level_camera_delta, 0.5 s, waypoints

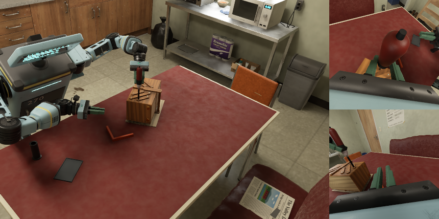R -255 933 1224, 99 10 8, 8 0 -100, 11. L -77 871 1454, 5 67 -74, -100 0 -7, 33. Base. Camera 1174, 5 59 81, 100 -8 0

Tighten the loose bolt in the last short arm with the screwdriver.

R501500500500500500500 L500496499500500500490
